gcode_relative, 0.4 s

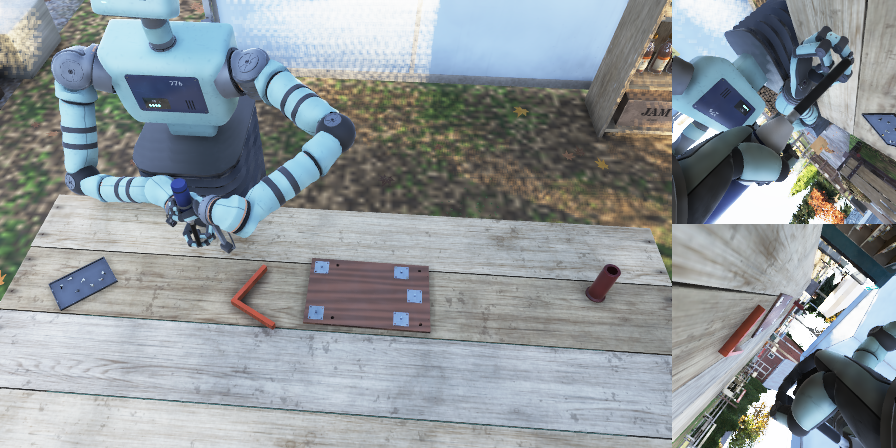R 459 128 884, 97 18 -15, -18 98 7, 0, tips 15 34 90, 16 43 91, 6 36 58. L 470 76 1023, 28 -95 -15, 96 26 13, 0, tips 31 -55 86, 16 -29 61, 4 -28 60. Base. Camera 1201 517 1905, -63 -5 -77, -7 100 0

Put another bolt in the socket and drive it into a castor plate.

T1 G91 G1 X0.8 Y1.5 Z0.4
T2 M100 (middle) 0.3 0.0 1.0
